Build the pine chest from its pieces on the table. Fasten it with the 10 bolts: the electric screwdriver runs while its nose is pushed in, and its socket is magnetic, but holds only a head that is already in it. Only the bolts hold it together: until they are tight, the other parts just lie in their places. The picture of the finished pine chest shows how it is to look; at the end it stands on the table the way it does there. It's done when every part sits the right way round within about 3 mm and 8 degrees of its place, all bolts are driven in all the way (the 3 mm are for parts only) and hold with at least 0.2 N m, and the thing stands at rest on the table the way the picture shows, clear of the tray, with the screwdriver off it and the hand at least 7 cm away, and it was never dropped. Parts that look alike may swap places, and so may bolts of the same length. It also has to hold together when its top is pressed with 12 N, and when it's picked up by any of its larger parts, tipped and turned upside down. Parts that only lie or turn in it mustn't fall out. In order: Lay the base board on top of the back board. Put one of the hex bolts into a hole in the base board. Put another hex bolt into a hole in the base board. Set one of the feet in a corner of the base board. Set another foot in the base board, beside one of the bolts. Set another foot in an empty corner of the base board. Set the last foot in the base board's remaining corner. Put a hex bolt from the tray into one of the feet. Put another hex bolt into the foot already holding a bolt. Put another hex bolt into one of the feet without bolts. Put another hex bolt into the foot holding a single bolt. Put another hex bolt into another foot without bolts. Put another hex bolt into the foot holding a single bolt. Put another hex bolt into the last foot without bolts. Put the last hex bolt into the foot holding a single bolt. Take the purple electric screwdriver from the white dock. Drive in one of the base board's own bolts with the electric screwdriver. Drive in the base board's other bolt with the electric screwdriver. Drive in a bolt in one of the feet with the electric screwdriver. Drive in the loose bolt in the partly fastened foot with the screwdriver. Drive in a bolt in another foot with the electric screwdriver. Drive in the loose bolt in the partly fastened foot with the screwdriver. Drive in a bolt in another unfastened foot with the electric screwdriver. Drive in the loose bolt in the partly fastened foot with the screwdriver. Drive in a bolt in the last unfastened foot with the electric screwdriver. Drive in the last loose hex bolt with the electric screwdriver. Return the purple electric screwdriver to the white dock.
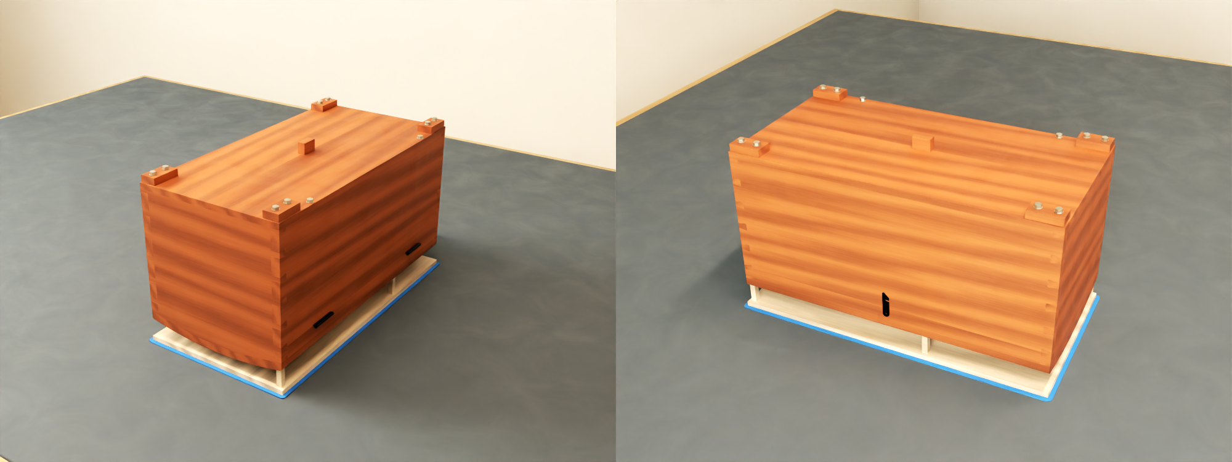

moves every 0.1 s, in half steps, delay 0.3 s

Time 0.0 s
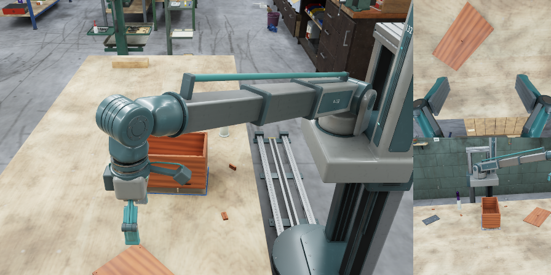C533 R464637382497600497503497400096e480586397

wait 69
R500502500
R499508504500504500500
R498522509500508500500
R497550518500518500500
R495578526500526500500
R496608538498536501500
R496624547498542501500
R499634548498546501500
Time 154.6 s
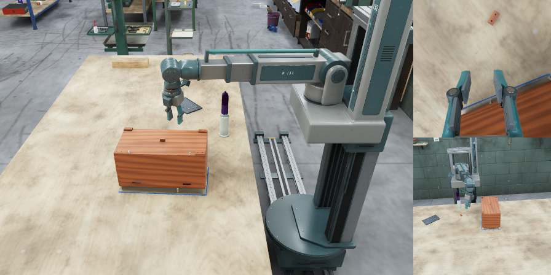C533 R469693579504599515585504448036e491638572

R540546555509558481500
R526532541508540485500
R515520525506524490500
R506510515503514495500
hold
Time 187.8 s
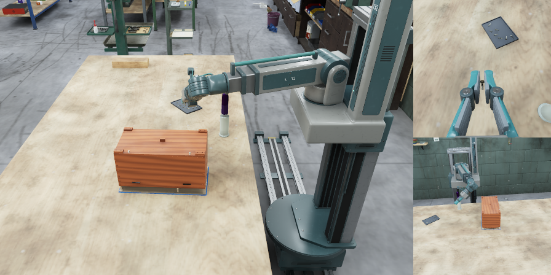C533 R477684602474561575596505529007e516649567

R516456363535468521500
R530466363537468521500
R547476364541464522500
R565482368546464522500
R574486371546462524500
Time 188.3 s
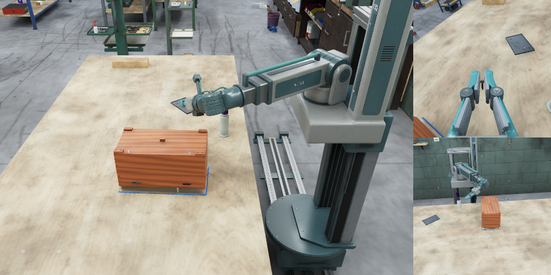C533 R477673575452539579587508549007e526650544

R577490375546462524500
R570498385540464524500
R558510405533468522500
R543520430523476516500
R525528458515484510500
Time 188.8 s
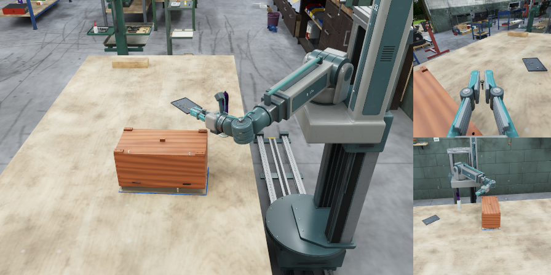C533 R489670549430507571571502570007e546661527

R511530480
R502524493
R499518498
hold
hold
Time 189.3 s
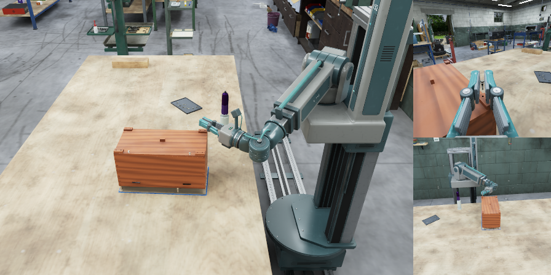C533 R496673537421492561561498579007e558672522

hold
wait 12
R497500503502500499500
R495500505504500499500
R495500505
hold
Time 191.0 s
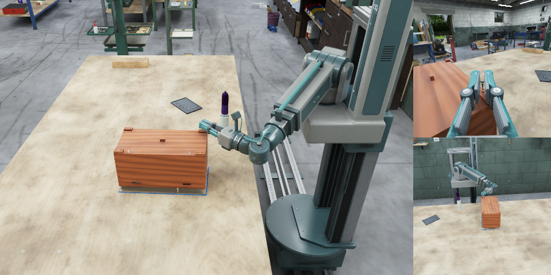C533 R496675537421492561561497579007e558674521

hold
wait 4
R498500501498500499500
R497500503495500497500
hold
hold
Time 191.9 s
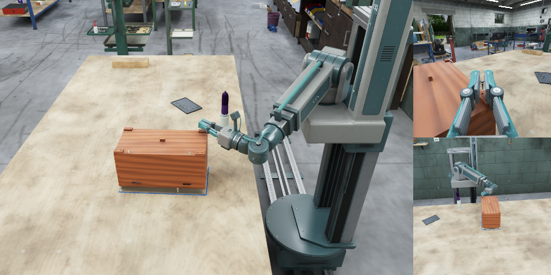C533 R495675538421491561561496579007e557674522

R500500500
hold
hold
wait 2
R500500500502500501500
R499500498505500503500
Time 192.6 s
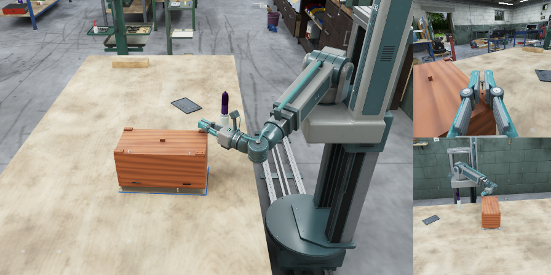C533 R495675538421493561561497579007e557673522

hold
hold
R500502500
hold
hold
hold
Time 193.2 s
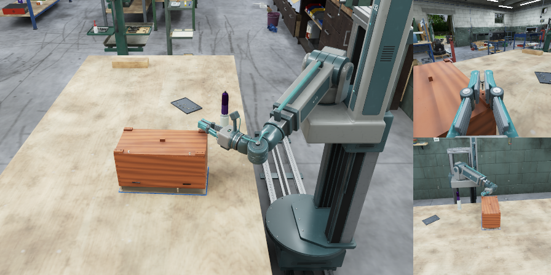C533 R495675538421491561561496579007e557674522

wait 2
R500506500
R500512500
R500516500
R500518500
R500514500
hold
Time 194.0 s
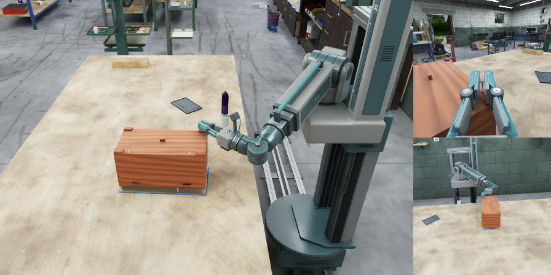C533 R495676538421491561561496579007e557675522

R500498500
hold
hold
R500498500500500500500
hold
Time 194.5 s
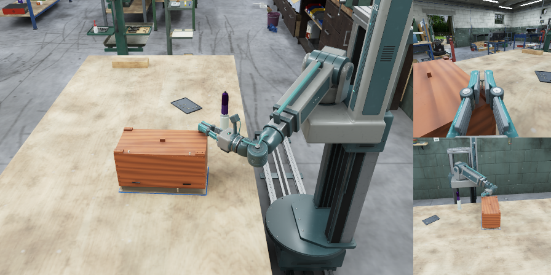C533 R495678538421490561561496579007e557677522

hold
R500502500
R500504500
R500506500
hold
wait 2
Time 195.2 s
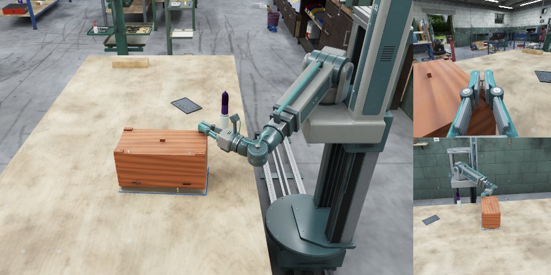C533 R495678538421491561561496579007e557677522

hold
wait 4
R499504498499500498500
R499502498501500496500
hold
hold
